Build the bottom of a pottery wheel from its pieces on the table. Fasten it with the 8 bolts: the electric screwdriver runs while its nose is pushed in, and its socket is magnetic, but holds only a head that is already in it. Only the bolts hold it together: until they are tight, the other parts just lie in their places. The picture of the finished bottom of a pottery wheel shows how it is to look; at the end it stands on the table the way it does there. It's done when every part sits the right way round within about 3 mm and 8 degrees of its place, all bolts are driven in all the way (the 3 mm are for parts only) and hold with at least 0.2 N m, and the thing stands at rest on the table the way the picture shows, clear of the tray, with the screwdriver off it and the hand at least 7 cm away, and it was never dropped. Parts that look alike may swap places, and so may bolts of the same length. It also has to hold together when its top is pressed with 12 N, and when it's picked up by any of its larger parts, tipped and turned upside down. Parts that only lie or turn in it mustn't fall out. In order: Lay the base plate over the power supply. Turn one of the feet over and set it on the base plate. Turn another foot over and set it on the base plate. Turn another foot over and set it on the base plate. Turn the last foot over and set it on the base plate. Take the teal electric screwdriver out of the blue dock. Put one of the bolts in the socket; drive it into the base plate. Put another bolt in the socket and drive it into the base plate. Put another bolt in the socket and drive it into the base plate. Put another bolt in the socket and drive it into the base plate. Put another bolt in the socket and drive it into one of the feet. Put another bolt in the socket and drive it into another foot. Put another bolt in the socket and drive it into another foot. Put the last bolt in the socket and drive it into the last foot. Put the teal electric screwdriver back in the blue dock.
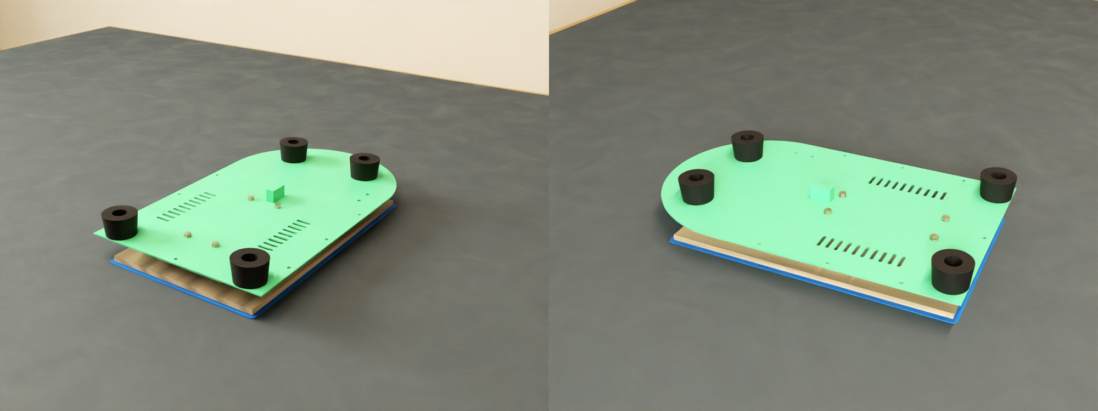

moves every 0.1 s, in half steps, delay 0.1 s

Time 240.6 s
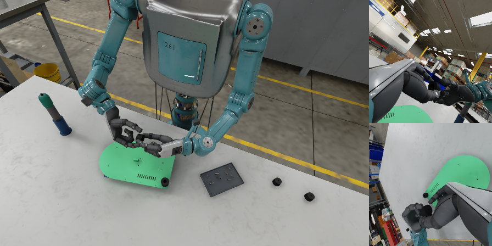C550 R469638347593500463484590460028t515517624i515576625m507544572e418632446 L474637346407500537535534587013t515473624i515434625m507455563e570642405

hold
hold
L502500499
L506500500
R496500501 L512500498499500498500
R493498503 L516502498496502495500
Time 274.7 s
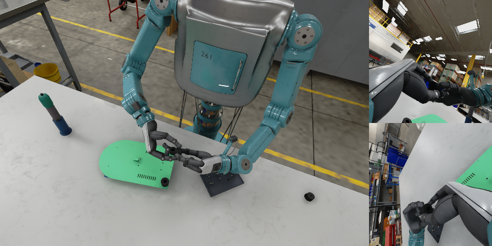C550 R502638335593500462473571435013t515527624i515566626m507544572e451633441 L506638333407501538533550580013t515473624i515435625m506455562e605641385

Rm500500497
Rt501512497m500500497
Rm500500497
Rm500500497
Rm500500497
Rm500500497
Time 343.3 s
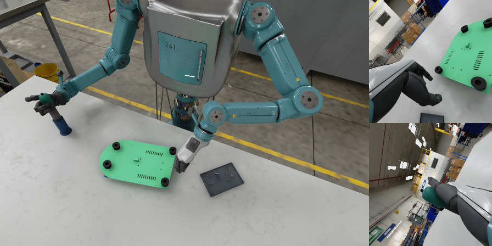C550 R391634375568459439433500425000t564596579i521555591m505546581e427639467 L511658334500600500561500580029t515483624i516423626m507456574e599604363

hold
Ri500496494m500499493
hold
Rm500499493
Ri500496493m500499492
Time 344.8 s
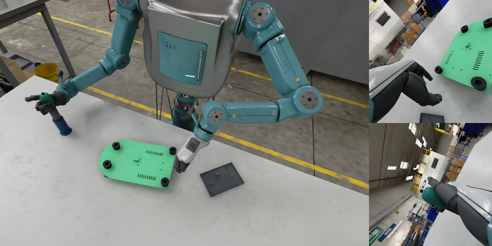C550 R391634375568459440434500425000t564596579i522549590m505542579e427639467 L511658334500600500561500580029t515483624i516423626m507456574e599604363

Rm500500491
Ri500497492
hold
hold
Ri500497492
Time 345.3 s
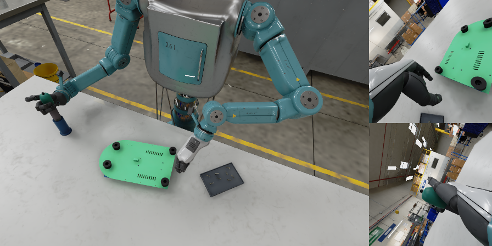C550 R391634375568458440434500425000t564596579i522549589m505541578e427639467 L511658334500600500561500580029t515483624i516423626m507456574e599604363

hold
hold
Ri500497492
Rm500500491
hold
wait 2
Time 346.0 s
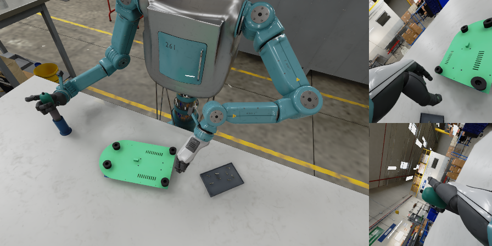C550 R391634375568458440434500425000t564596579i522548589m505541578e427639467 L511658334500600500561500580029t515483624i516423626m507456574e599604363

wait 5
R496500501
R496498501
R496492501504500500500
R498486501i500497492m500500491
R497478499505500502500
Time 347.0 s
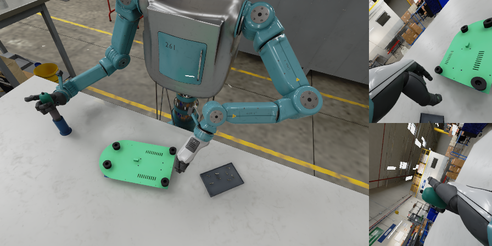C550 R391632374567458439434502425000t564596579i521547589m505540577e427639468 L511658335500600500561500580029t515483624i516423626m507456574e599604363

R497470499505500502500i500497491
R497462499504502500500m500501491
R499456498504500500500m500501491
R499448498504500500500i500497491e481490524
R500440500m500501491
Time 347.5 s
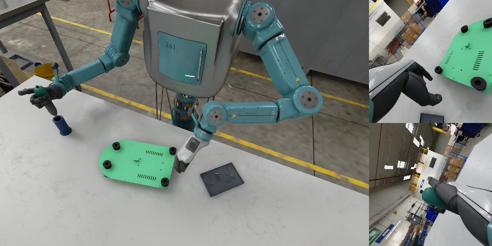C550 R390623374567460438433504426000t564596579i521546589m505539576e425638473 L511658334500600500561500580029t515483624i516423626m507456574e599604363

R498438501
R498436501i500498491
R500440500m500501491
R502446499
R502460499i500498491
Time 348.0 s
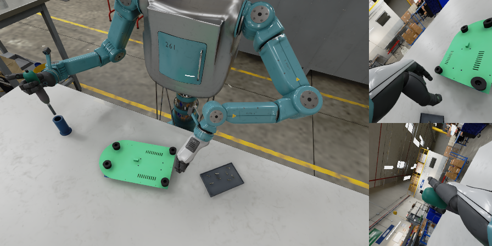C550 R390607374567460437433504426000t564596579i521545588m505538575e420635477 L511658335500600500561500580029t515483624i516423626m507456574e599604363

R500472500
R500486500m500501491
R500494500i501498490
hold
hold
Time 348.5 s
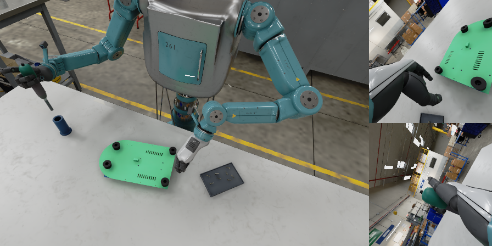C550 R390603374567460437433504426000t564596579i522544588m505537575e418634478 L511658335500600500561500580029t515483624i516423626m507456574e599604363

Ri500498490
hold
Rm501501491
hold
hold
Rm500502491
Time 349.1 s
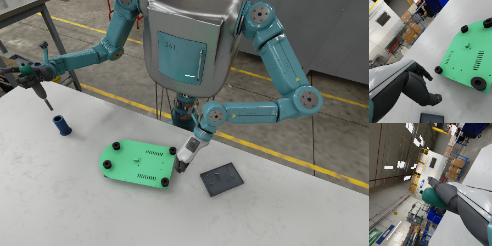C550 R390603374567460437433504426000t564596579i521544588m505537574e418634478 L511658335500600500561500580029t515483624i516423626m507456574e599604363

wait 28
B500502500
B500510500
B501525500
B502540500
B502549500
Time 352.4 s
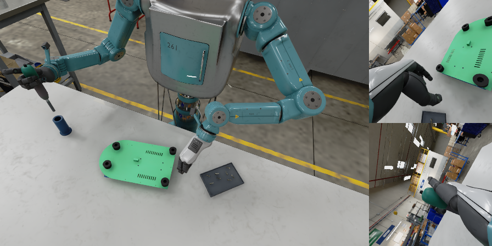C550 R396604371567460437433504426000t564596579i521544588m505537574e427634474 L517658332500600499561500580029t515483624i516423626m507456574e608604359

B502551500
B502546499
B502535499
B501519500
hold
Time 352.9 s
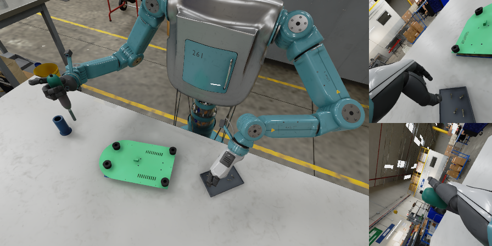C550 R419603361567460437433504426000t564596579i521544588m505537574e447635465 L540658321500600500561500579029t515483624i516423626m507456574e628604350

hold
hold
hold
hold
hold
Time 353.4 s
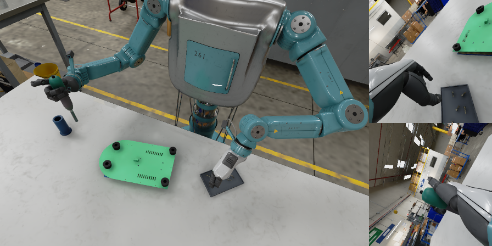C550 R418603361567460437433504426000t564596579i521544588m505537574e447634465 L539658322500600500561500580029t515483624i516423626m507456574e627604350

hold
hold
hold
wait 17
Lt500502500i500498500
Lt499509501i499490501
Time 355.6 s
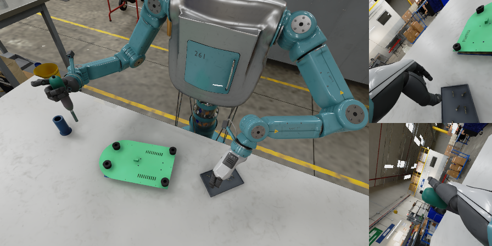C550 R418603361567460437433504426000t564596579i521544588m505537574e447634465 L539658322500600500561500580030t515484624i515422626m507456574e627604350

Lt499519501i499480500
Lt500524499i500476498
Lt501520498i501482497
hold
Li500497499
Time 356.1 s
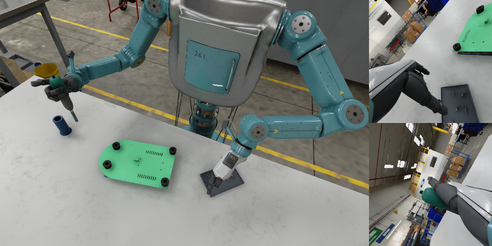C550 R418603361567460437433504426000t564596579i521544588m505537574e447634465 L539658322500600500561500580070t515511623i515395624m507456574e627604350

hold
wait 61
R504498499 L503502501500502500500t500492501i500503501
R513496495500498500500 L509508507500508500500t500486502i500509502
R528492489500496500500 L519514516500518500500t500485500i500511502
R549488481501492502500 L535524525500532500500t500488495i500512500
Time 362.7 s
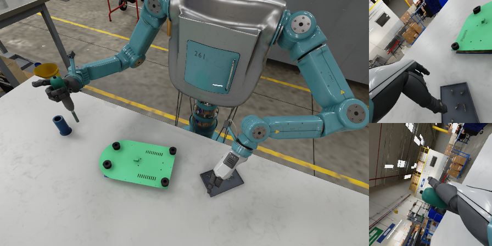C550 R421603360568460438434504425000t564596579i521544588m505537574e447635465 L541660323500600500566500575055t516500625i515403626m507456574e630603351

R565486475501490502500 L547532533500542500500t500489488i500510494
R577484471500488500500 L554540539500550500500t500489484i500510489
R584486468500486500500 L551546538502552499500t501491487i501511483
R585486465500486500500 L541546529502544499500t501489493i501510488
R584484463500486500500 L527542520500532500500t501490497i501510493
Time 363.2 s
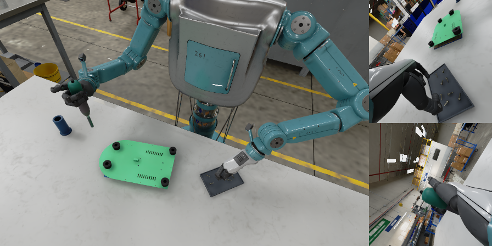C550 R444599351575459448444504417000t564596579i521544588m505537574e449636461 L554671333500600500592500539025t517480607i516424608m507456574e642597357

R584482463500486500500e493498475 L512538510500522500500t501489499i501510498
R585480465500486500500m500502491 L506534504500514500500t501492500i501511500
R585482465502486499500 L500524500i501512500
R585480465500486500500 L500516500500504500500t500497500i500505500
R584480463500486500500 Lt500495500i501505500
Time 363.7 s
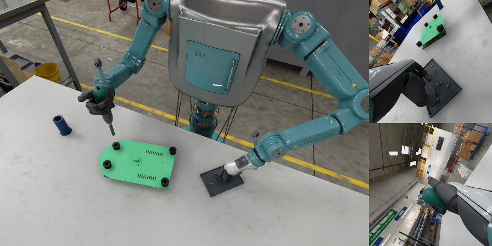C550 R464594343580458457454504411000t564596579i521544588m505536574e448636453 L555678334500600499595500530008t518470607i518438608m507456574e641598356

R586480462500486500500i501498490e490492452 Lt500497500i500501500
R587482464501486502500 Lt500503499i501504499m500500499
R585484465501486502500 Lt500501498i501507498m500500497
R585484465500486500500i500498490m500502491 Lt500498497i501508497
R584482463500486500500 Lt501496498m500500497
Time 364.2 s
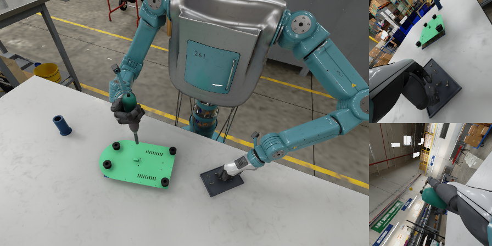C550 R490589333585457470468504405000t564596578i521543587m505536574e449635439 L555678334500600499595500530001t518467605i519446606m507456571e641598356

R584480463500488500500 Lt501495499m500500497
R581482467501488502500m501502491e509486441 Lt500502502i499494502m499500500
R576484469501488502500e513486444 Lt499499502i499494503m499500502
R564488471500488500500e515486449 Lm500500502
R545492478500492500500m500502491 Lm500500502
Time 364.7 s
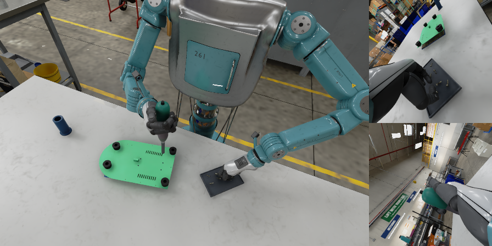C550 R509585325587456479478503402000t564596578i521543587m505536573e454632424 L555678334500600499595500530001t518465606i518442608m506456571e641598356

R527496487 Lm500500502
R512498493 L501500502m500500502
R503500497501500502500 Lm500500502
Rm501502491
hold
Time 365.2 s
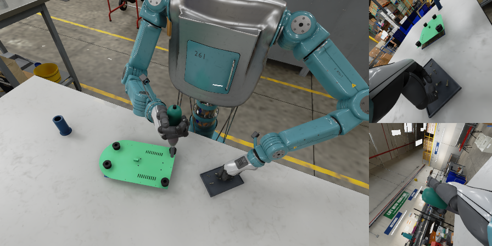C550 R512584324588456480480503402000t564596578i521543587m505536573e456632421 L555678334500600499595500530001t517465606i518441608m506456574e641598356

Ri501498490 L500500500
hold
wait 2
Ri500498489
Rm500502490
hold
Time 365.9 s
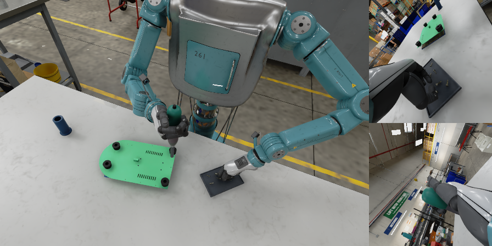C550 R512584324588456480480503402000t565596578i521542587m505535573e455632421 L555678334500600499595500530001t517465606i518441608m506456574e641598356

hold
hold
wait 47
L499500503
L498502507502502499500
L496504512
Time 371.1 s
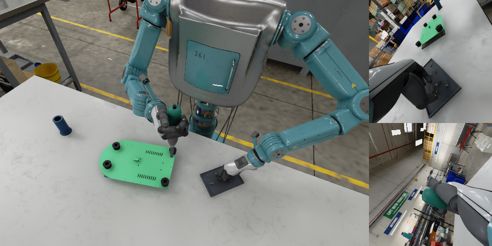C550 R512584324588456480480503402000t564596578i521541587m505535572e455632421 L555678335501600500596499529001t517465606i518441608m506456574e641598356

L496504512500504500500
L497506510
L499506509501502502500
L499506509501502502500
L498508507
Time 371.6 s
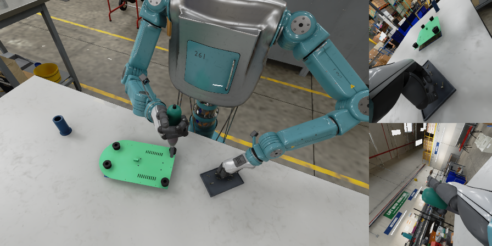C550 R512584324588456480480503402000t564596578i521541587m505535572e455632421 L555680337500600500596500527001t517465606i518441608m506456574e641599357

L497508503
L500508500
L502506499
L503506501
L501504502
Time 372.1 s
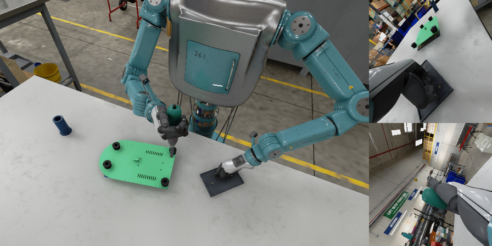C550 R512584324588456480480503402000t564596578i521541587m505535572e455632421 L554681337499600500596501527001t517465606i518441608m506456574e640600357

L500500500
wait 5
L501500502
hold
Lt500499500i500502500
Lt500496500i500505500
L500500500
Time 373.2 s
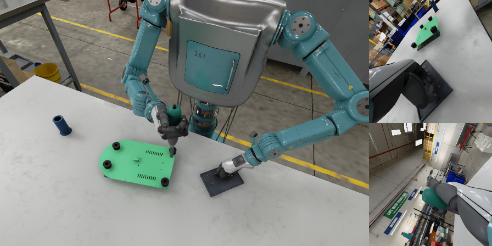C550 R512584324588456480480503402000t564596578i521541587m505535572e455632421 L554681338500600500596500527000t517463606i518443608m506456574e640600357

Li501505500
Lt500497500i500504500
Lt500497500i500503500
L500500500t500499500i500501500
Lt500500499i500502499m500500499
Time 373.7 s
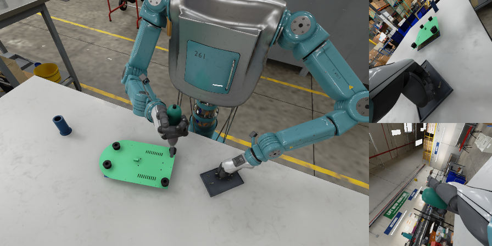C550 R512584324588456480480503402000t564596578i521541587m505535572e455632421 L554681338500600500596500527000t517460607i519447609m506456574e640600357

Lm500500498
Lm500500497
hold
Li500501499m500500498
hold
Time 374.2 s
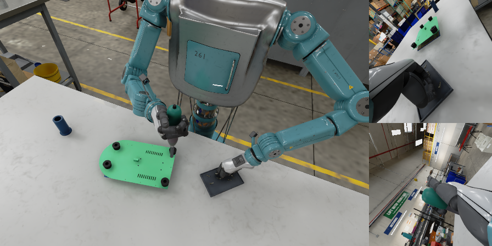C550 R512584324588456480480503402000t564596578i521541587m505535572e455632421 L554681337500600500596500527000t517461606i519448608m506456571e640600357

hold
R502498499
R511494500501496502500 L500498500
R521488498501490502500 L500494500
R540480498500480500500 L499486498499500498500
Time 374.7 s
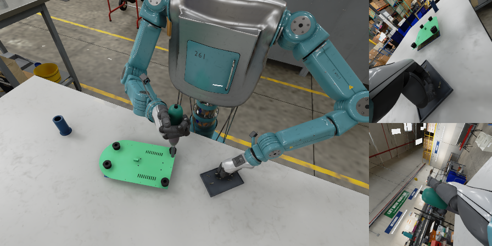C550 R514583324588456483483504402000t564596578i521541587m505535572e455631419 L554681337500600500596500527000t517461606i519448608m506456570e640600357

R555474498500472500500 L497478497497500499500
R564472499501470502500 L488468492490498495500
R564474499501470502500 L477460485480498493500
R549480498501476502500 L462452478467498487500
R530486499501486502500 L452448469457496482500
